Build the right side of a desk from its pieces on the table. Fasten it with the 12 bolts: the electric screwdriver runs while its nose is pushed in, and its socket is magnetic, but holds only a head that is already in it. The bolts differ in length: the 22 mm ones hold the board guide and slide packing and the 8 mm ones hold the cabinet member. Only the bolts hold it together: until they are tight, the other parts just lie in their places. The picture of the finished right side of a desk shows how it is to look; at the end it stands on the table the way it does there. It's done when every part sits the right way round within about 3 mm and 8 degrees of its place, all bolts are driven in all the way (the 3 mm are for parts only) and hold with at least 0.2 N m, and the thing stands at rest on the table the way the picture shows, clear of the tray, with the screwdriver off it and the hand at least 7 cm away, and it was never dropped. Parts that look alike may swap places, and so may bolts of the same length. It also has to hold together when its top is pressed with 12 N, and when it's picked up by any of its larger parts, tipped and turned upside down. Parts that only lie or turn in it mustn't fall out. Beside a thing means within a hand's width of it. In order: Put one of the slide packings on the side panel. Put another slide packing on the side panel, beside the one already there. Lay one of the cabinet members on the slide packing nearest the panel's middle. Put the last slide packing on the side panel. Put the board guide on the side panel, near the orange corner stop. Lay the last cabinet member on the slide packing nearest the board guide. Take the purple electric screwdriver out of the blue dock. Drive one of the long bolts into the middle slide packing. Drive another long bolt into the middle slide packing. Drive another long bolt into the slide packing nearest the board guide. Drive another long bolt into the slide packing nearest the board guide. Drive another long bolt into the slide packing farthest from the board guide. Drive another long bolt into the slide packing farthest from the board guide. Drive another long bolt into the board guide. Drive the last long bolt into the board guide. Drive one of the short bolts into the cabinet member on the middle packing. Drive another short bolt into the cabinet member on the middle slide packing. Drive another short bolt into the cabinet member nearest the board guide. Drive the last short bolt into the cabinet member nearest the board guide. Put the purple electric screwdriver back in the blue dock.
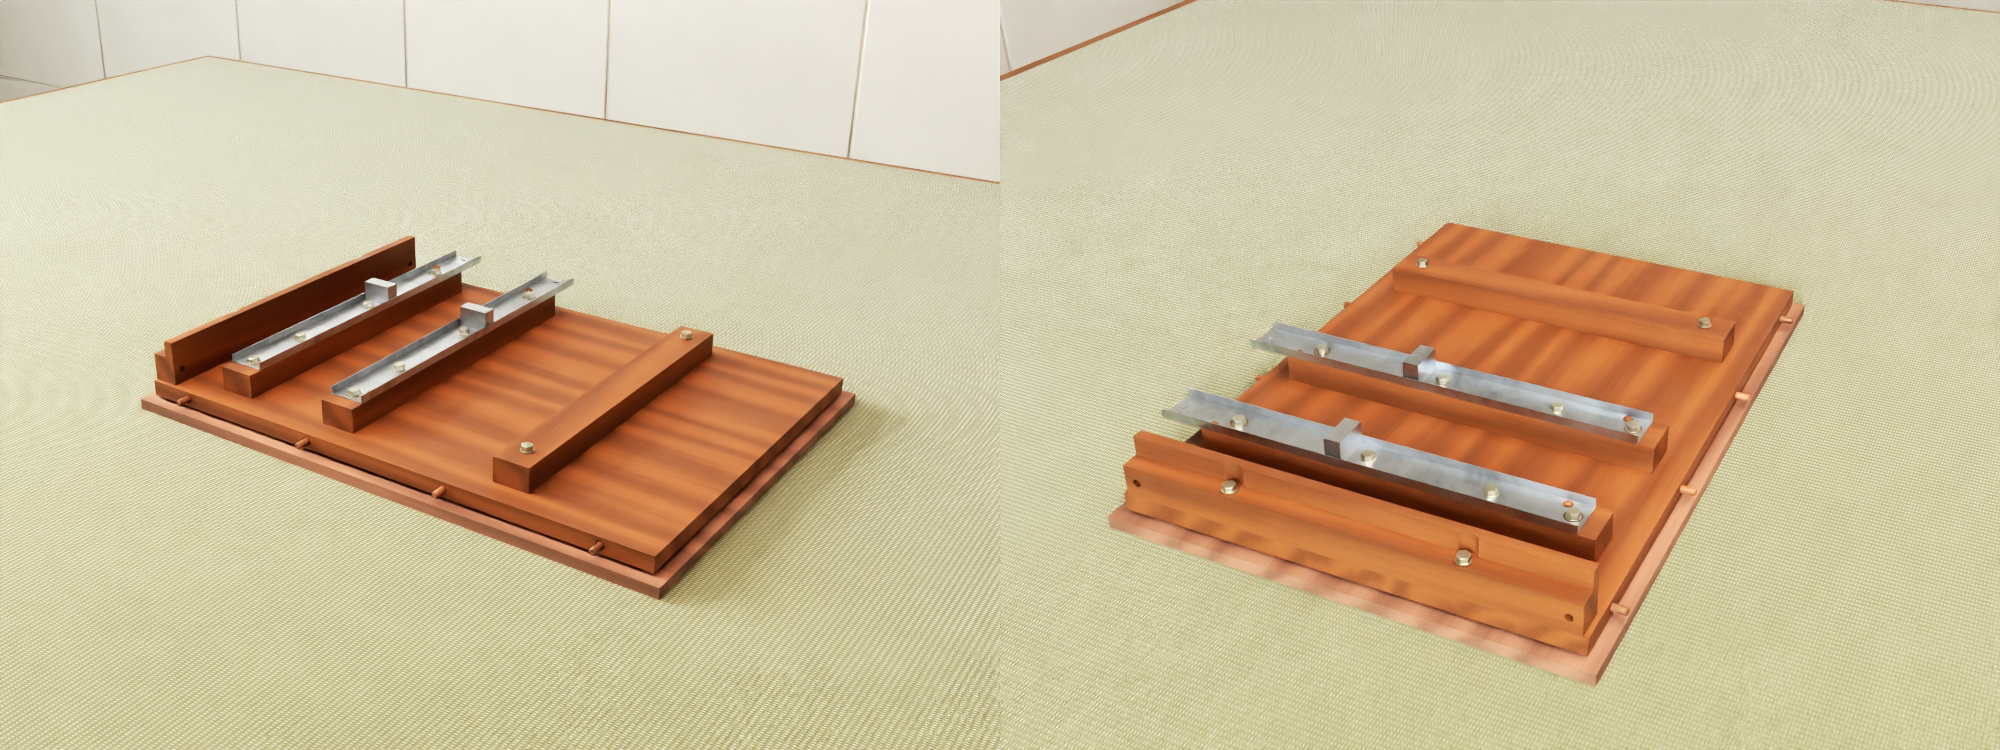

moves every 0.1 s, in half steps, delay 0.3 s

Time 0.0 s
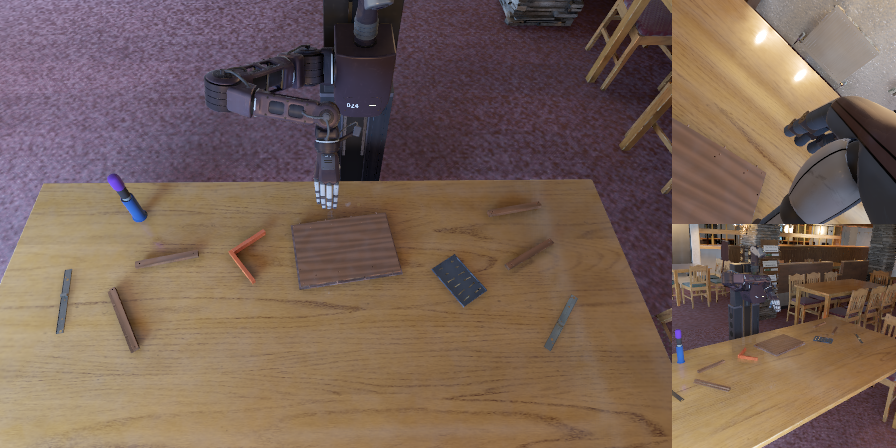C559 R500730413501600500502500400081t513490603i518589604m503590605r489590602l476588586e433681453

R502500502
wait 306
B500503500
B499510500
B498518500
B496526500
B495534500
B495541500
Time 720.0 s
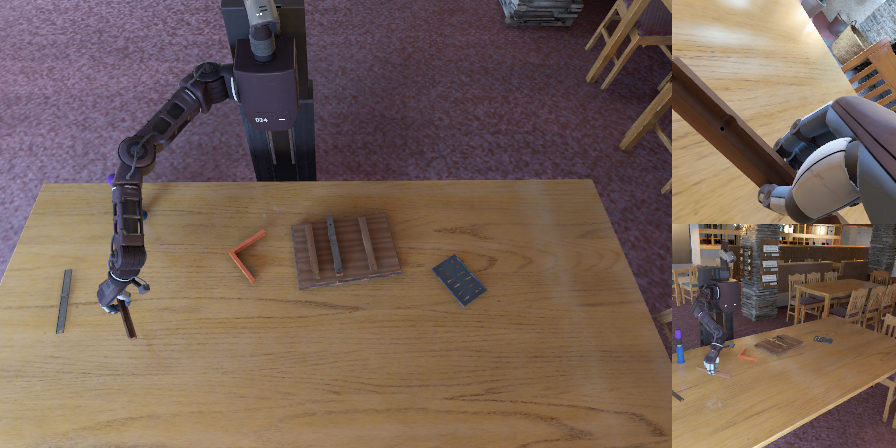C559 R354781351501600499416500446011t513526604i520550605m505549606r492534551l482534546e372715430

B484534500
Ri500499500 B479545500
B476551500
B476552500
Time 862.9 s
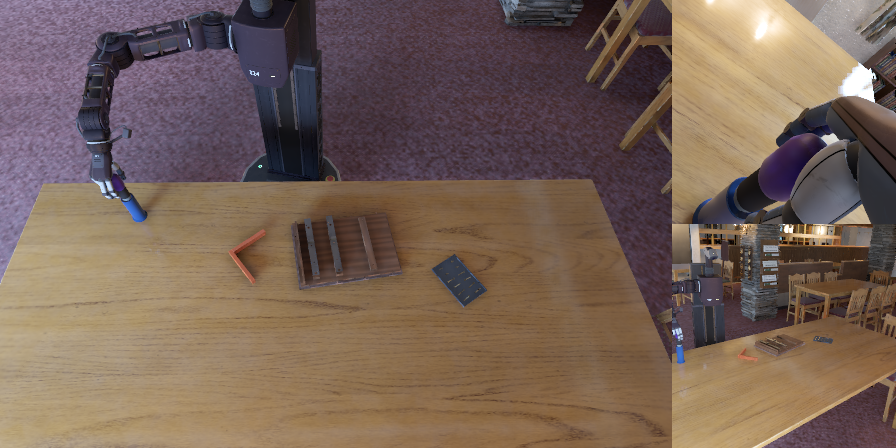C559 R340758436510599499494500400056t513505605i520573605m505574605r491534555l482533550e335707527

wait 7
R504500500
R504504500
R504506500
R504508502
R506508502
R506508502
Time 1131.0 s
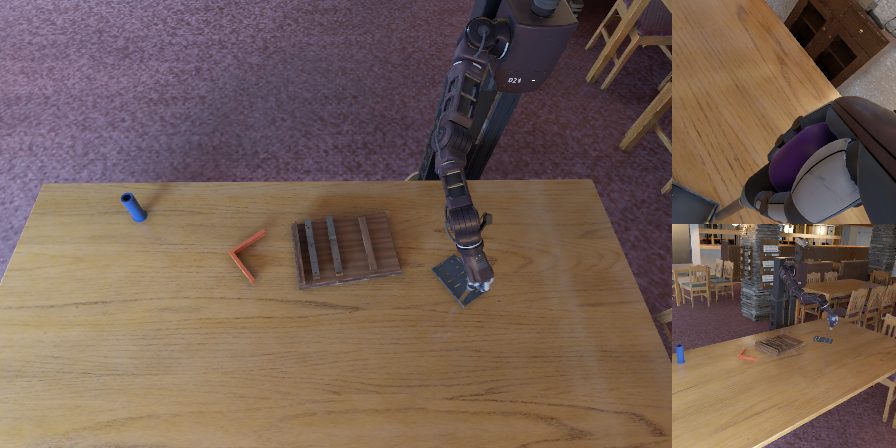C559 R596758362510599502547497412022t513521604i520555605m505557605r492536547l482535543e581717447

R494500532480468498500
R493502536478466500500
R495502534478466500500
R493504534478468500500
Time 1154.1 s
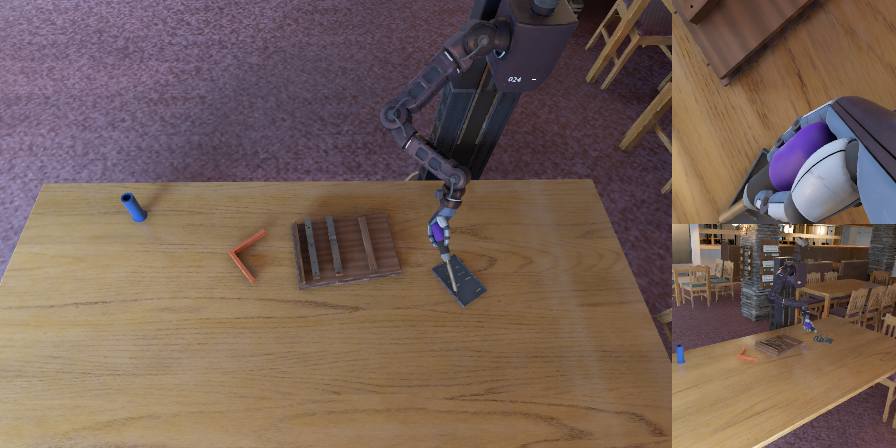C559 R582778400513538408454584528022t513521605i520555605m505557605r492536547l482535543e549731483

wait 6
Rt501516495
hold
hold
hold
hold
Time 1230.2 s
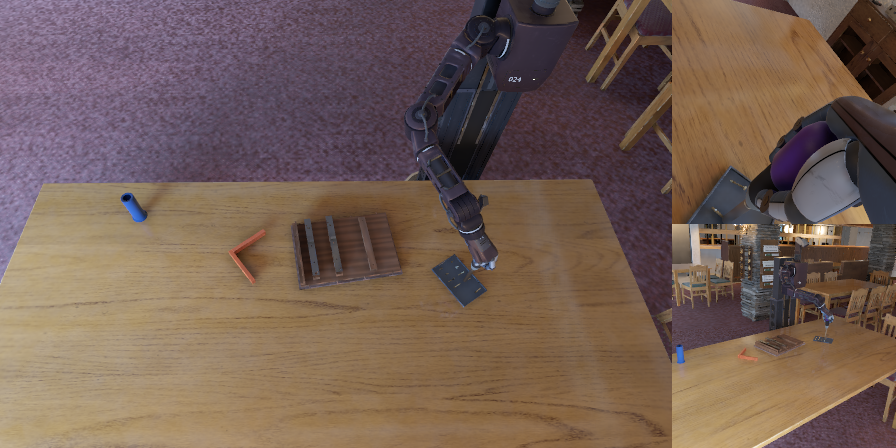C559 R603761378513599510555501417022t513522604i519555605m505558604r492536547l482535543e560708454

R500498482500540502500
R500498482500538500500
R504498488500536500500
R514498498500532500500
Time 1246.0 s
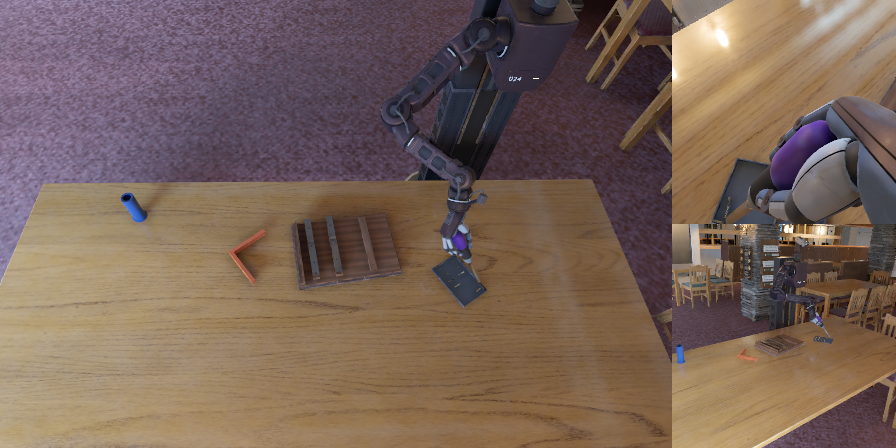C559 R592765388557564449419534452022t513522604i519555604m505558604r492536547l482535543e546720476

R482522516506520470500
R484522516508520470500
R484522514510518470500
R486522516510518470500t502514496
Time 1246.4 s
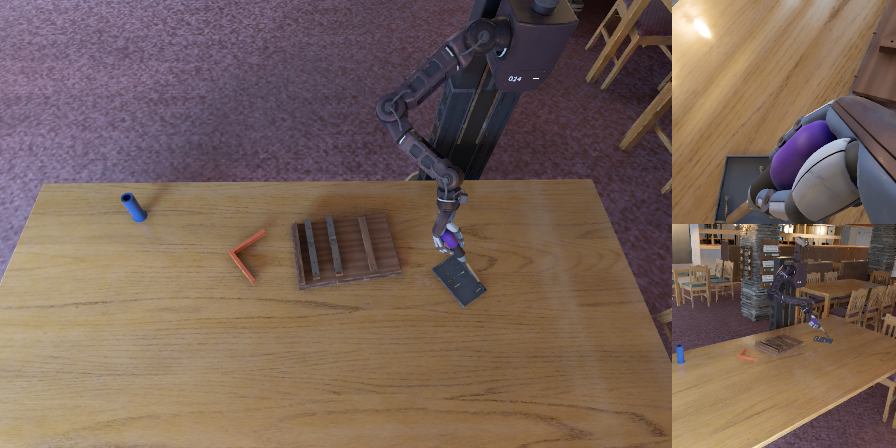C559 R588770392561552441422552465022t512522604i519555604m505558604r492536547l482535543e543722481

R486522516510518470500
R488522516512518470500e498514522
R486520512512514472500
R490520512510512474500e500516516
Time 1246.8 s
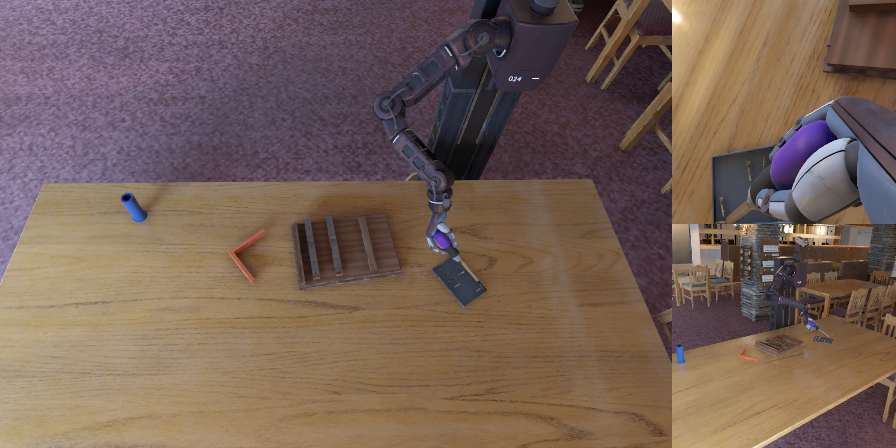C559 R585774394564543436431569478022t513522604i519555604m505558604r492536547l482535543e542723485

R492514508506508482500
R498508506504506488500
hold
hold
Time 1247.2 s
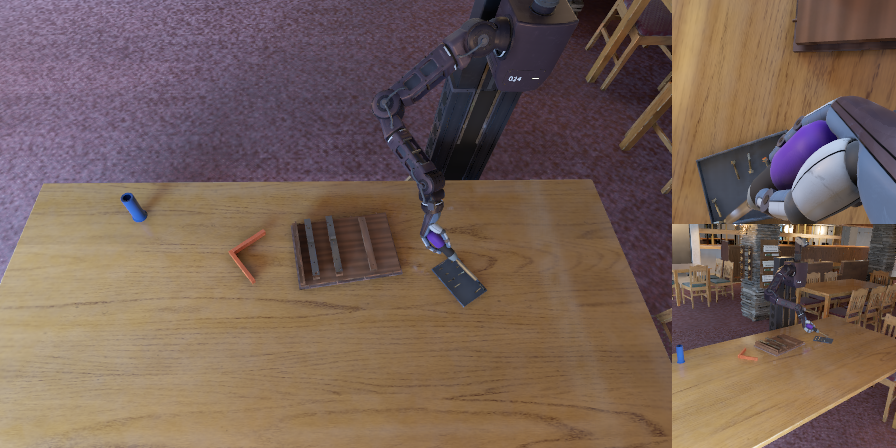C559 R582779396565535432444582490022t513523604i519555604m505558604r492536547l482535543e542726488

R502498502
R502498502500500500500
hold
R502498502
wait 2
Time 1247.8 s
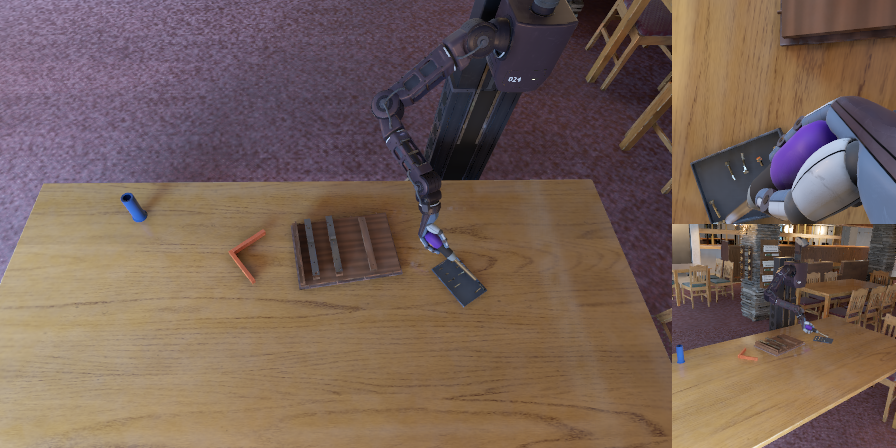C559 R582779397565534432447584492022t513523604i519556604m505559604r492536547l482535543e542726488

hold
hold
hold
hold
hold
hold
hold
hold
hold
hold
hold
hold
hold
hold
hold
hold
hold
hold
hold
Rm500491496
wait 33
Ri500495499m500491497
hold
hold
hold
hold
R504500500
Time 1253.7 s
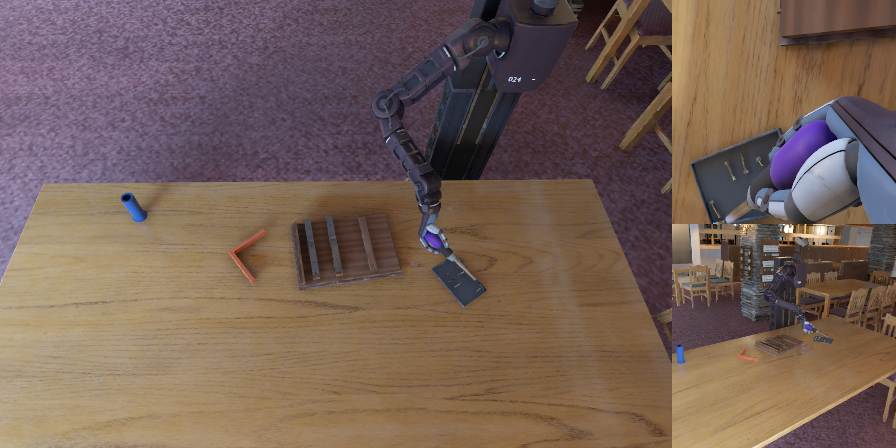C559 R582779397565534432447584492022t513523604i519555605m506559604r492536547l482535543e542726488

R504506500498500498500t502514496
R506508498
R506508498
R508506498
R508506502500502500500
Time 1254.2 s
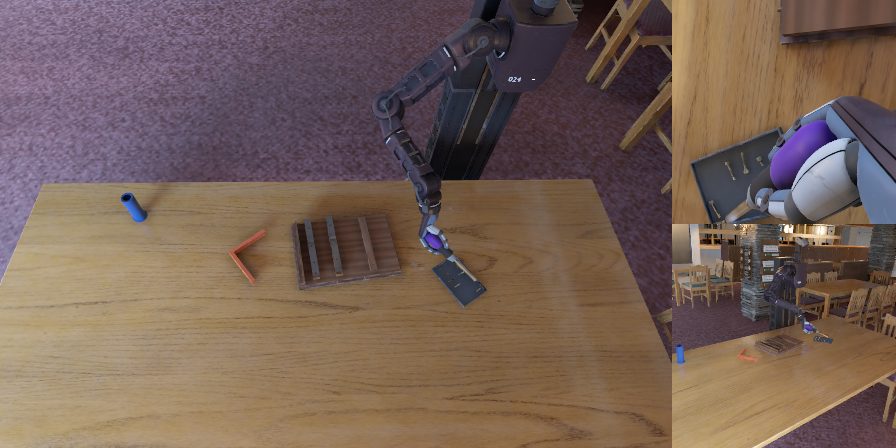C559 R582781396565533431448585491022t513523604i519555605m506559604r492536547l482535543e543727488

R510504502
R510502500
R508500498
R506498498
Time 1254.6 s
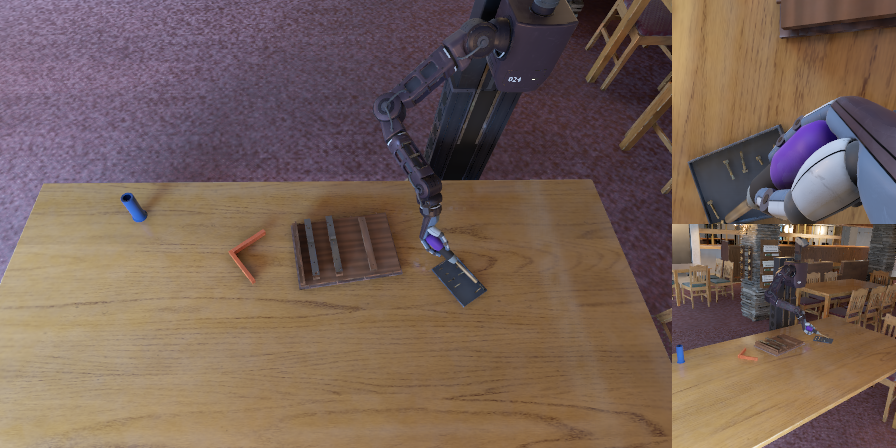C559 R583782396564533431448585492022t514523604i519555605m506559604r492536547l482535543e544728488

R506498496
R506498496
R506498496
R504498498
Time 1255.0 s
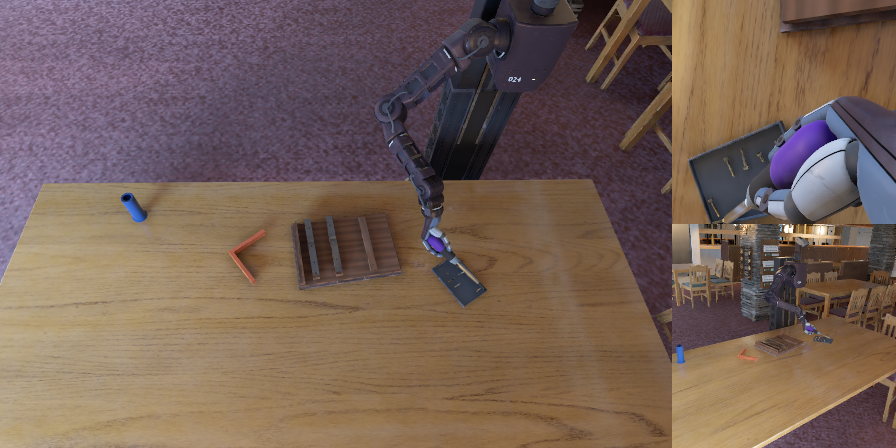C559 R585782395564533431448585491022t514523604i519555605m506559604r492536547l482535543e545729487

R504498498
R504498498
R504498496
R504498498
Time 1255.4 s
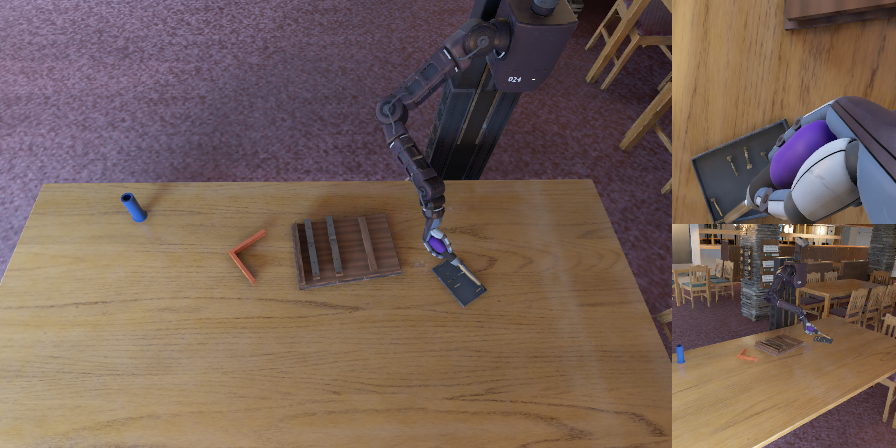C559 R585782394564533431448585491022t514523604i519555605m506559604r492536547l482535543e546730486

R506498498
hold
hold
R502498502t501514496
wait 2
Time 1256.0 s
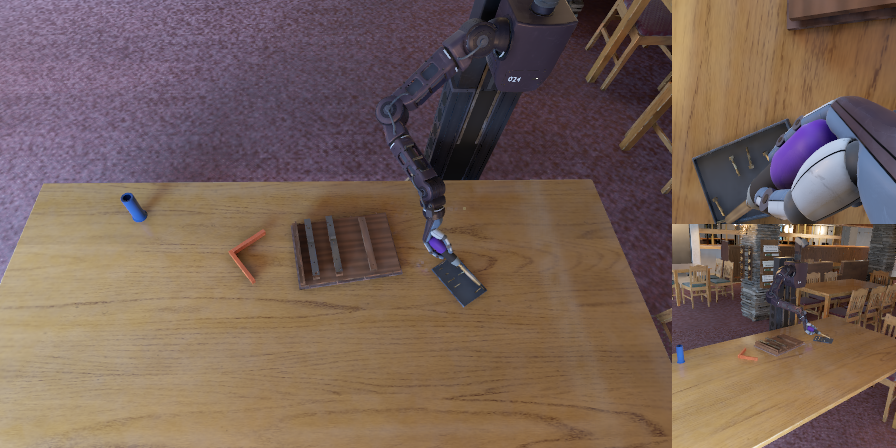C559 R585782394564533431448585492022t514523604i519555605m506559604r492536547l482535543e546730486

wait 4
R504500500
R506500500
R506502498498498500500
hold
R502508494500496494500
R496516490502492486500t500514496
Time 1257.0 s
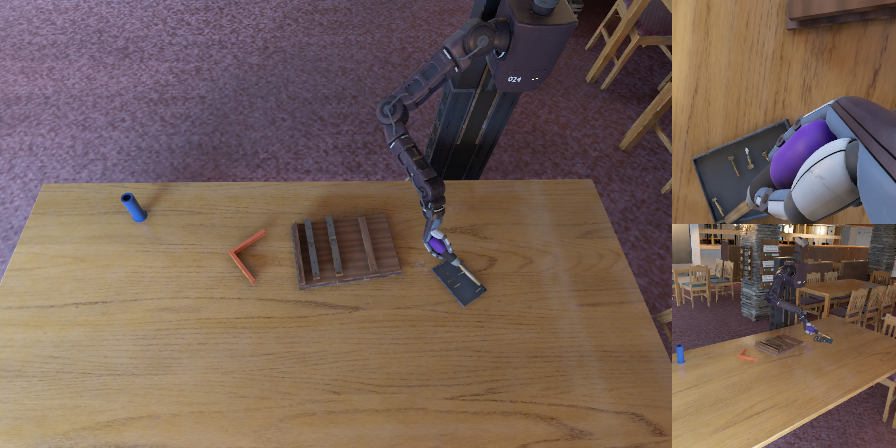C559 R585782394564533431448585491022t514523604i519555605m506559604r492536547l482535543e546730486

R492524492502494478500
R494532500498502472500
R504530514500514474500
R516516520506522482500
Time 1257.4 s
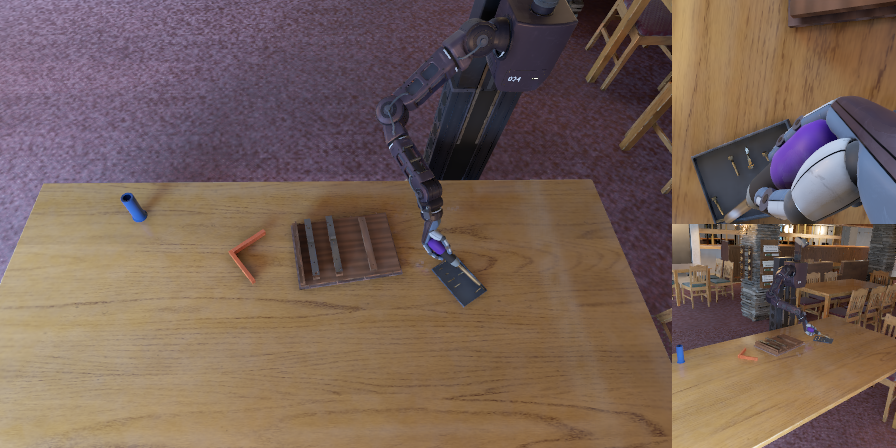C559 R584785393569527433455589489022t514523604i519555605m506558604r492536547l482535543e546729485

R526494518516524494500
R526478508522520504500
R518468494526510510500e510500480
R508470482524498510500
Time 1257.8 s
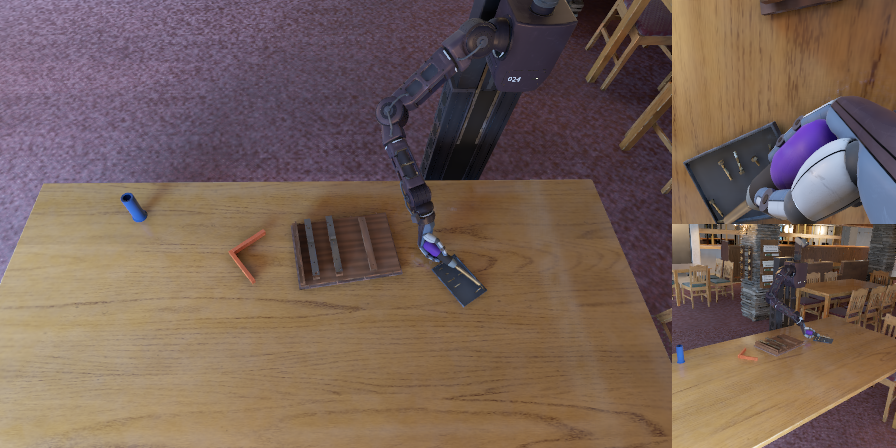C559 R584788396566520427466594495022t514523604i519555605m506558604r492536547l482535543e547732488

R498486476520488500500
R490506476512484488500
R490520486504490478500
R496530500498502472500
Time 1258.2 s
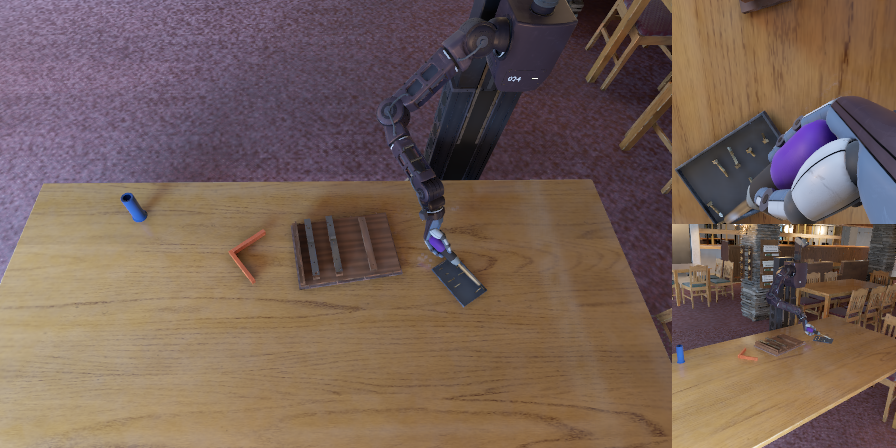C559 R586784395561534428461592511022t514523604i519555605m506558604r492536547l482535543e548731484

R504528514500514474500
R514514520506522482500
R524494518514524494500
R526478510522520504500
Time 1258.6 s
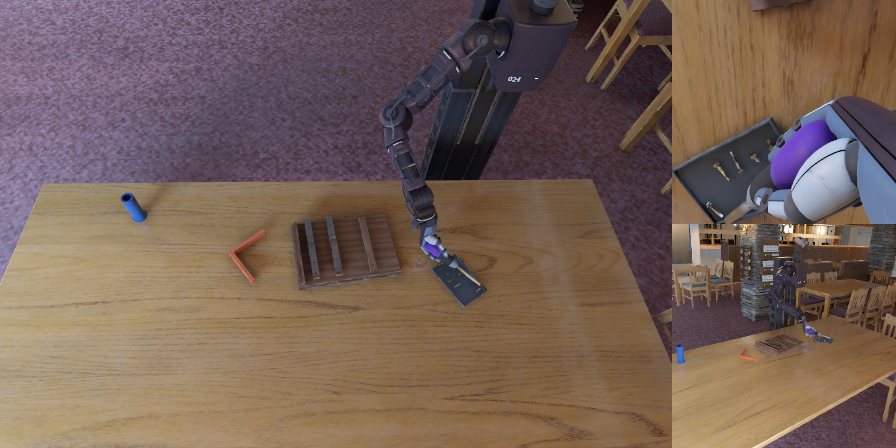C559 R583788394568526431475596512022t514523604i519555605m506558604r492536547l482535543e549732485

R516470494526508510500
R508470480526498510500
R498486476520490500500
R490504476512486488500
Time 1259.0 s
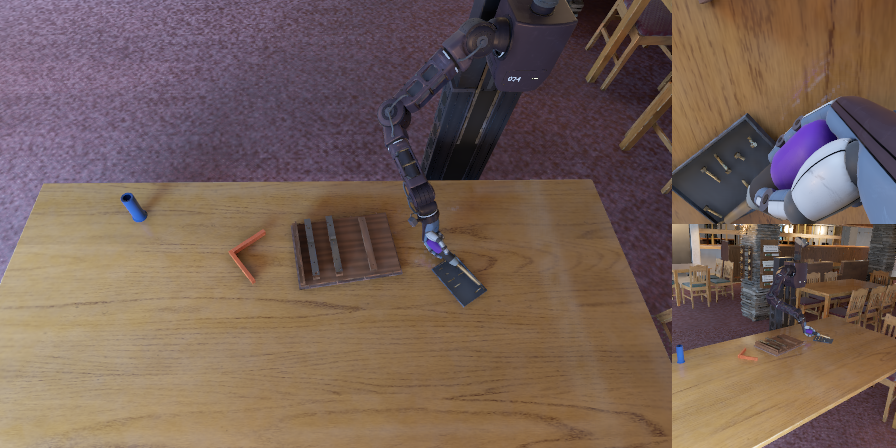C559 R586786397559531425481595525022t514523604i519555605m506558604r492536547l482535543e548731484

R490520488504492478500
R496530500498502472500m499492498
R506528516500514476500
R516516522506522482500
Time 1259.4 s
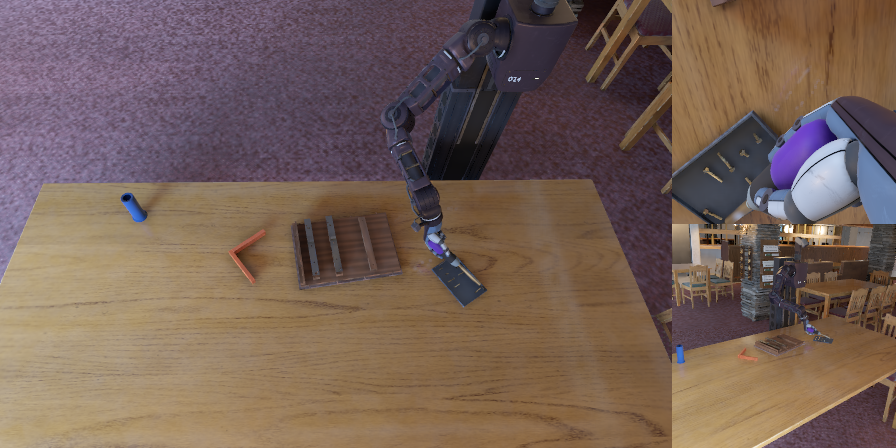C559 R584785393564538433481592534022t514523604i519555605m506558604r492536547l482535543e551730479

R522494518514522494500
R524478508522518504500i499495498
R516470494526508510500
R508472482526498510500
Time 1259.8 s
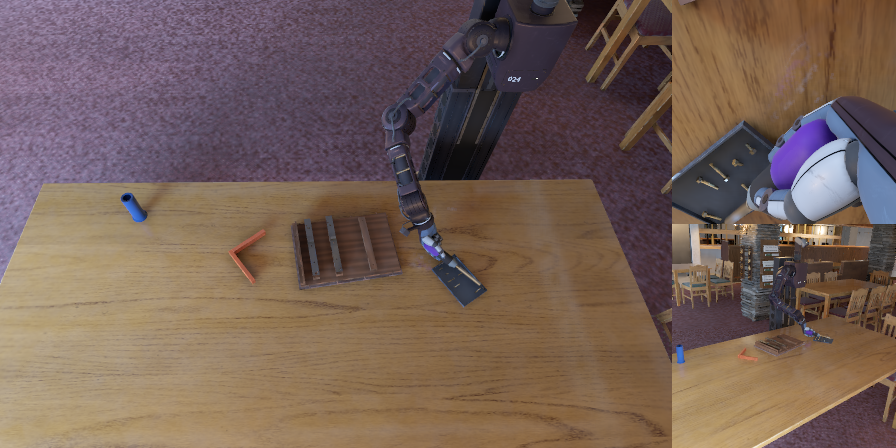C559 R584789396562529427498593536021t514523604i519555605m505558604r492536547l482535543e550733483

R498486478520490500500
R490504476512486490500t499514496e523488456
R490520488506492478500
R496530500500502472500
